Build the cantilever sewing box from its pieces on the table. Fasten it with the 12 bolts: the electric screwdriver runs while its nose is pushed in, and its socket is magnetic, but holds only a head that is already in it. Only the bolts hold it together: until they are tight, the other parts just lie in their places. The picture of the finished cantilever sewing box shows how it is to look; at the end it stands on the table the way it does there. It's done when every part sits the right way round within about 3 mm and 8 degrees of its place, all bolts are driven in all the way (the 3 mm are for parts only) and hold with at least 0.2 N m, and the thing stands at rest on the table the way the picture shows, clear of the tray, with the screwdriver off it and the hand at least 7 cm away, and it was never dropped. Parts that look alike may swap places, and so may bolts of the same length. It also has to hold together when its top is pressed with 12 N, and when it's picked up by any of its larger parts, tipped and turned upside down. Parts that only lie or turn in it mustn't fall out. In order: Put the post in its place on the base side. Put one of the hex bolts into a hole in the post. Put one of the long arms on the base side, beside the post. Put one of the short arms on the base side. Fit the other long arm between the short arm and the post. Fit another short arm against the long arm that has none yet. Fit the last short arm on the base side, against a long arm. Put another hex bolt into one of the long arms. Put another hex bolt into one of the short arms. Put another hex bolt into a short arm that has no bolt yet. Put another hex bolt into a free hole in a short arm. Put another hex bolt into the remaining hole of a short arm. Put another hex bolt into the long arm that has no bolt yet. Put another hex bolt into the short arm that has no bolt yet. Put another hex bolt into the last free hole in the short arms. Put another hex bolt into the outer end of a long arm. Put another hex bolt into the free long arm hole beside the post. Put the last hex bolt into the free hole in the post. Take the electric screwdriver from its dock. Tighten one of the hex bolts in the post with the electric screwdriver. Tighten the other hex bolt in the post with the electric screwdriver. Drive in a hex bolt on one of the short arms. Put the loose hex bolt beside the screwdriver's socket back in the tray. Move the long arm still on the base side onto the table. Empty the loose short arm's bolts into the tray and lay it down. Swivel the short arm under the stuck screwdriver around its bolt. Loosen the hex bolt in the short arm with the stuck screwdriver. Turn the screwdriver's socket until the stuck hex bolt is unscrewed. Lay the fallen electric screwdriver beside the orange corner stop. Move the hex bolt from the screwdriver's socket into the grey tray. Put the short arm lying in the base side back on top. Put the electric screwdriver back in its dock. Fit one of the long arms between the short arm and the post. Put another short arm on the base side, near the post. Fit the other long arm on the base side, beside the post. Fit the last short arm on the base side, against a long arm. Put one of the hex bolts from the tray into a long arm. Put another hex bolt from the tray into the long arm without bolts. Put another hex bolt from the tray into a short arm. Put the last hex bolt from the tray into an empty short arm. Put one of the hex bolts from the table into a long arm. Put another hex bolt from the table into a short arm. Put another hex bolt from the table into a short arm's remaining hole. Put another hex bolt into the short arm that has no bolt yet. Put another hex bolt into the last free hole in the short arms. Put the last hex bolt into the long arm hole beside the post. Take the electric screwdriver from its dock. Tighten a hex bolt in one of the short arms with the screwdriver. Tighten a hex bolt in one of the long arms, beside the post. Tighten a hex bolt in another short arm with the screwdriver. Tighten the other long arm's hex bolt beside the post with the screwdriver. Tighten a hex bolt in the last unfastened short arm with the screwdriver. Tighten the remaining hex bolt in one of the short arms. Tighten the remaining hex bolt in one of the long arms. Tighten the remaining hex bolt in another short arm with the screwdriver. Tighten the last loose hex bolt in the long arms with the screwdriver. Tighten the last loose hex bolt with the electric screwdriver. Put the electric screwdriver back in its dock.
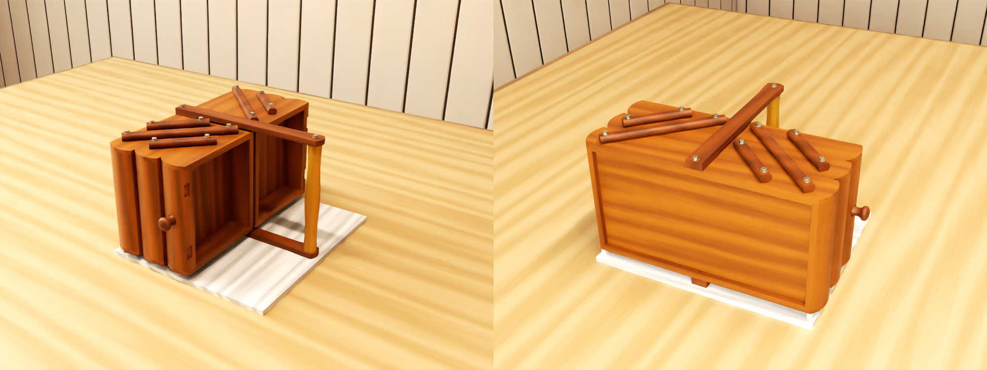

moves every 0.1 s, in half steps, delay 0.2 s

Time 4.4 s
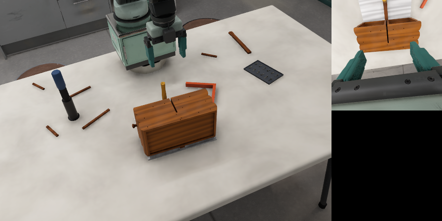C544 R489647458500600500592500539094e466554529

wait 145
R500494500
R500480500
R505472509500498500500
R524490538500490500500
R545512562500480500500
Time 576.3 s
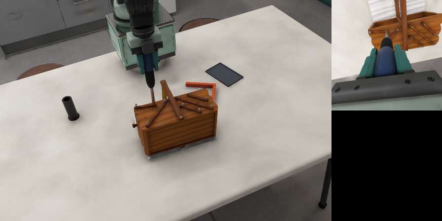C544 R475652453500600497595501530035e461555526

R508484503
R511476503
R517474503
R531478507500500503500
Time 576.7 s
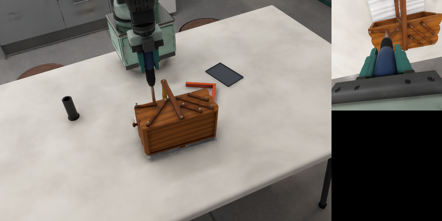C544 R476650454500600497595501530035e462554527

R542486507497500500500
R538498506496498496500
R530508502497498491500
hold
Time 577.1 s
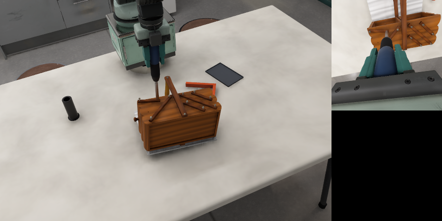C544 R481646455495600496595506530035e465554529

hold
hold
hold
hold
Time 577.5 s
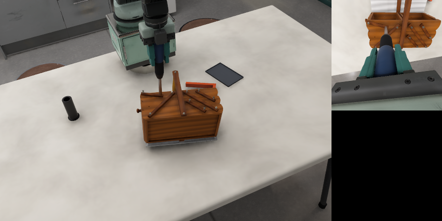C544 R483647456498600498595502532035e464554528

hold
hold
hold
hold
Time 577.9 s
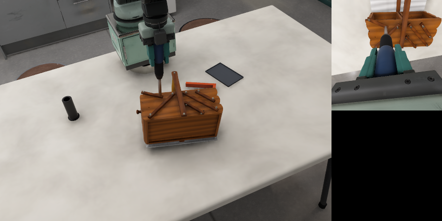C544 R483647455497600495595504531035e464554529

hold
hold
hold
hold
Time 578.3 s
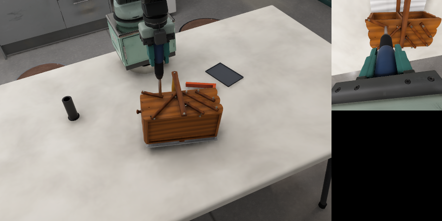C544 R483647455498600496595504531035e464554529

hold
hold
hold
hold
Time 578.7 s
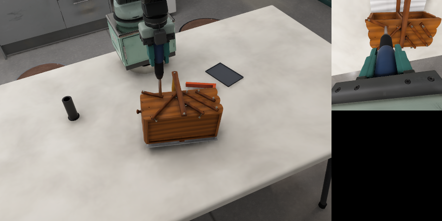C544 R483647455498600496595504531035e464554529

hold
hold
hold
hold
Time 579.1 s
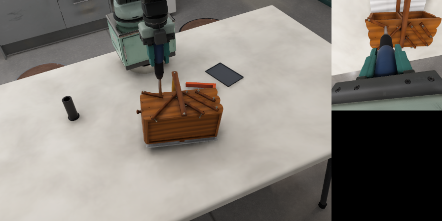C544 R483647455498600495595504531035e464554529

hold
hold
hold
hold
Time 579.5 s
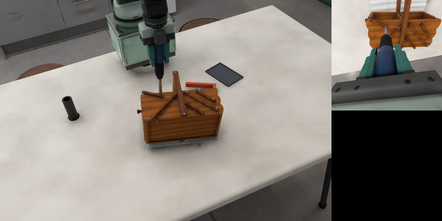C544 R483647455498600496595503531035e464554529

hold
hold
hold
hold
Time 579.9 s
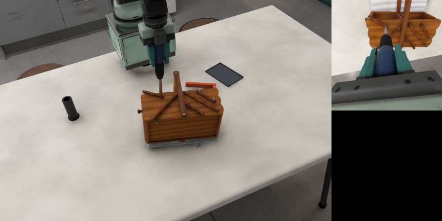C544 R483647455498600496595503531035e464554529

hold
hold
hold
hold
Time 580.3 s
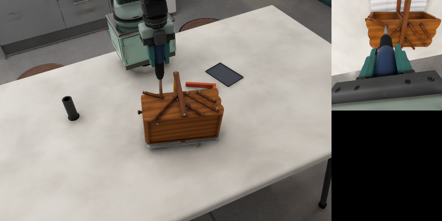C544 R483647455499600495595503531035e464554529

hold
hold
hold
hold
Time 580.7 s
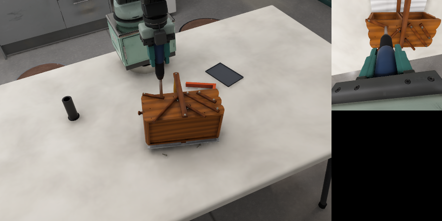C544 R483647455499600495595503531035e464554529

hold
hold
hold
hold
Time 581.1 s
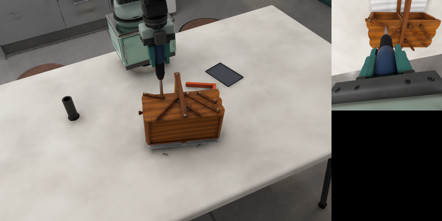C544 R484647455499600495595502530035e464554529

hold
hold
hold
hold
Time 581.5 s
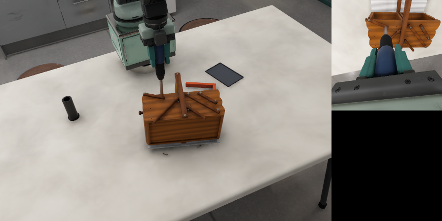C544 R484647455500600495595502530035e464554529

hold
hold
hold
hold
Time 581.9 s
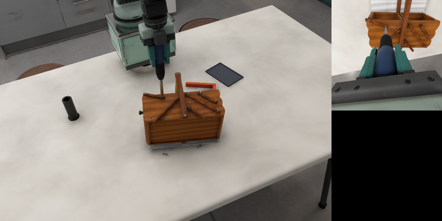C544 R484647455500600495595502530035e464554529

R504502502
hold
hold
hold
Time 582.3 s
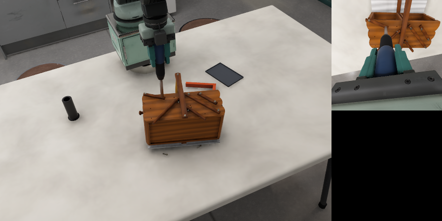C544 R484647455500600495595502530035e464554529

hold
hold
hold
hold
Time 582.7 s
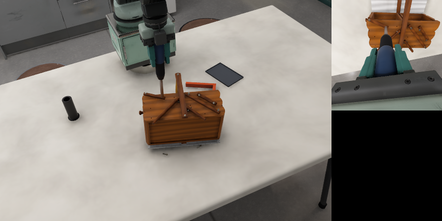C544 R484647455500600495595502531035e464554529

hold
hold
hold
hold
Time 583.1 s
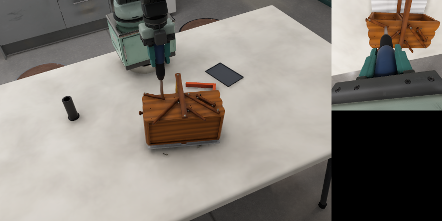C544 R484647455500600495595502530035e464554529

hold
R503504500
R504504502
hold
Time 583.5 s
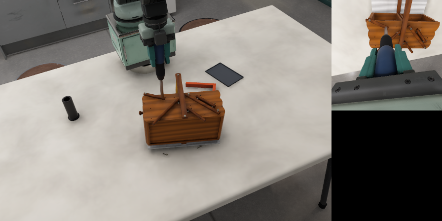C544 R484647455500600495595502531035e464554529

hold
hold
hold
hold
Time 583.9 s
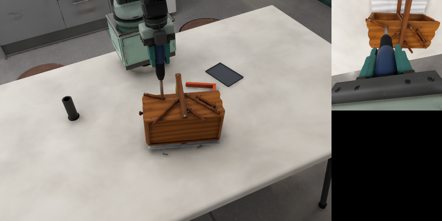C544 R484648455500600495595502531035e464554529

hold
hold
hold
hold
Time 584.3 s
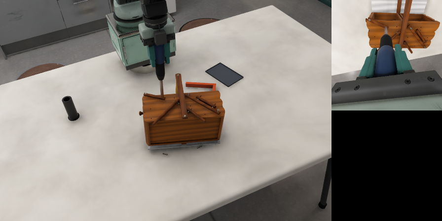C544 R484648455499600494595502531035e464554529

hold
hold
hold
hold
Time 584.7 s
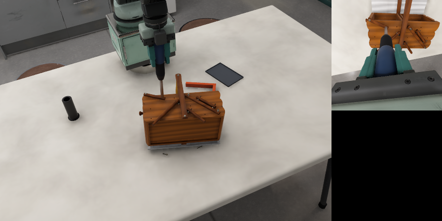C544 R484647455500600494595502531035e464554529

hold
hold
hold
hold
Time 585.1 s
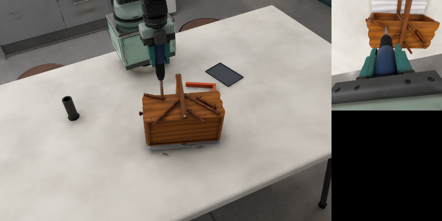C544 R484648455499600495595502531035e464554529

hold
hold
hold
hold
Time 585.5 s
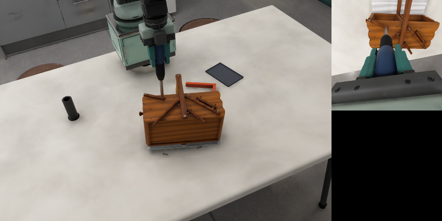C544 R484647455499600494595502531035e464554529

hold
hold
hold
hold
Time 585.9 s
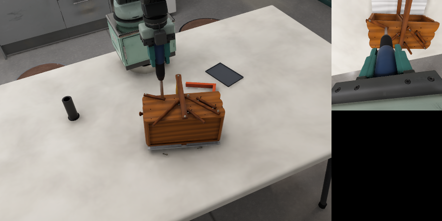C544 R484648455499600495595502531035e464554529

hold
hold
hold
hold
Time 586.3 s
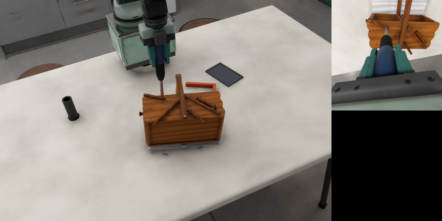C544 R484647455499600495595502531035e464554529

hold
hold
hold
hold
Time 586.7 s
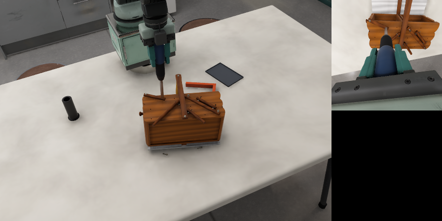C544 R484648455499600495595502531035e464554529

hold
hold
hold
hold
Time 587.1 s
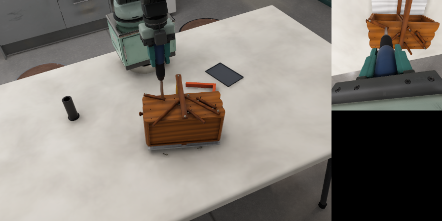C544 R484648455499600495595502530035e464554529

hold
hold
hold
hold
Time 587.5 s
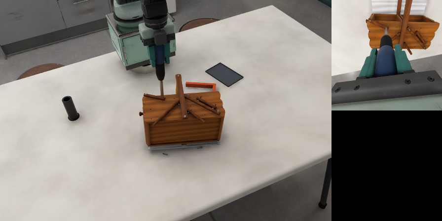C544 R484648455499600495595502531035e464554529

hold
hold
hold
hold
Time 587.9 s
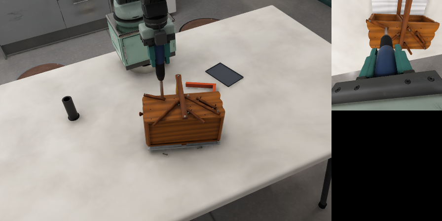C544 R484648455499600495595502531035e464554529

hold
hold
hold
hold
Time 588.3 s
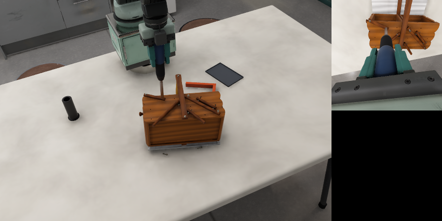C544 R484648455499600495595502530035e464554529

hold
hold
hold
hold
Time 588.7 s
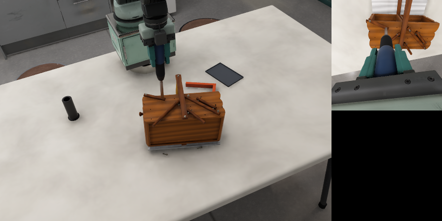C544 R484648455499600495595502531035e464554529

hold
hold
hold
hold
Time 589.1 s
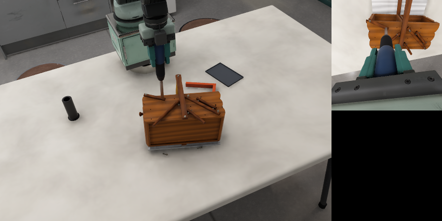C544 R484648455499600495595502531035e464554529

hold
hold
hold
hold
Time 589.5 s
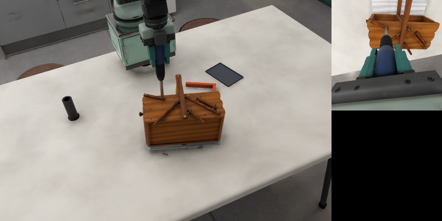C544 R484648455499600495595502531035e464554529

hold
hold
hold
hold
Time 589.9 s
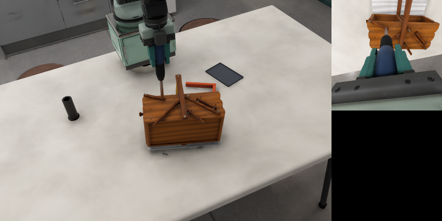C544 R484648455499600495595502531035e464554529

hold
hold
hold
hold
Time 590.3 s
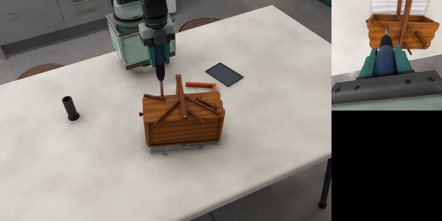C544 R484648455499600495595502530035e464554529

hold
hold
hold
hold
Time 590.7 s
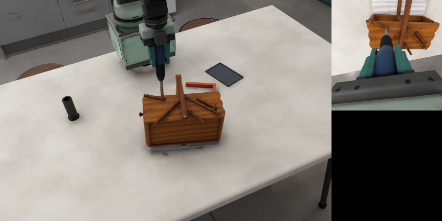C544 R484648455499600495595502531035e464554529

hold
hold
hold
hold
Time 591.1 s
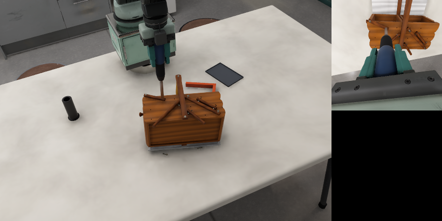C544 R484648455499600495595502531035e464554529

hold
hold
hold
hold
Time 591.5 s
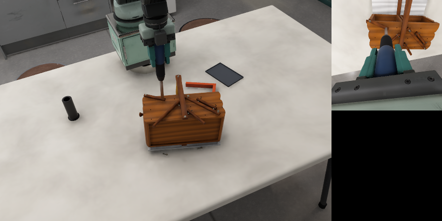C544 R484648455499600495595502531035e464554529

hold
hold
hold
hold
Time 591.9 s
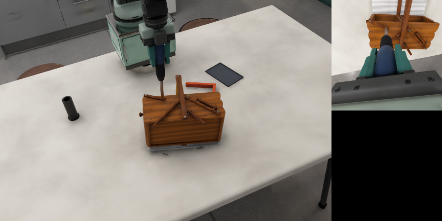C544 R484648455499600495595502531035e464554529

hold
hold
hold
hold
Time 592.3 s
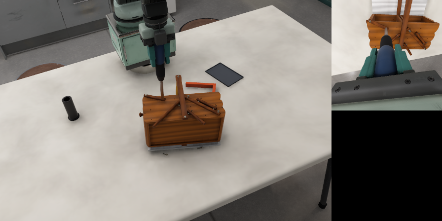C544 R484648455499600495595502531035e464554529

hold
R501502501501500499500
R500504503
R500504503501500499500
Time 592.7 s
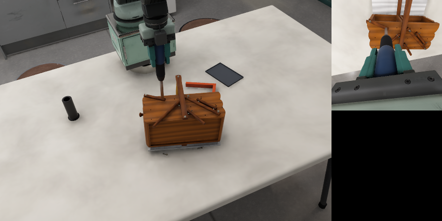C544 R484648455499600495595502531035e464554529

R500504503
R500504506501500499500
R498504504
R498504504501500499500
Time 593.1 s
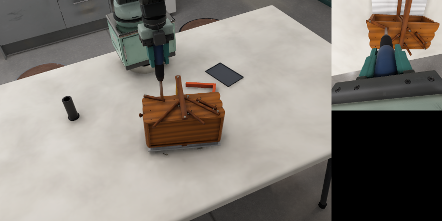C544 R483648456500600494595502530035e463553530

R498504504
R498504504501500499500
R498504504
R498504504501500499500
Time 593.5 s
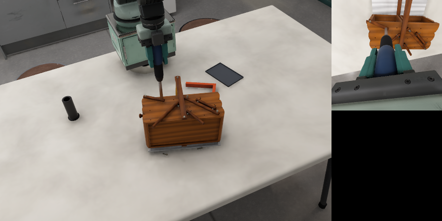C544 R482649456501600493595501530035e462553531

hold
R500502503501498499500
R500502503
R500502503501500499500
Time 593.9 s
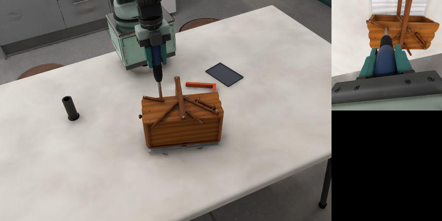C544 R481650457502600493595500530034e462552531

hold
hold
hold
hold
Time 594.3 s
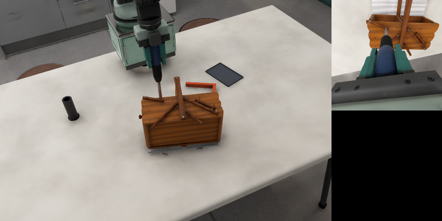C544 R480650457503600492595499531035e462552531

hold
hold
hold
R501500501501500499500
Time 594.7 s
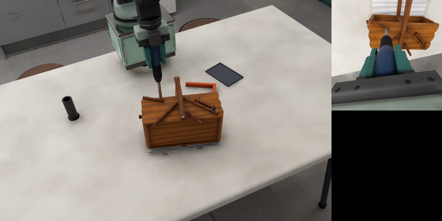C544 R481650457503600492595500531034e462552531

hold
hold
hold
hold
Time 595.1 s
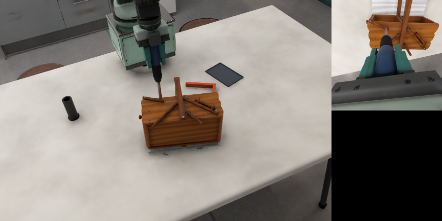C544 R480650457503600492595499531035e461552532

hold
hold
hold
hold
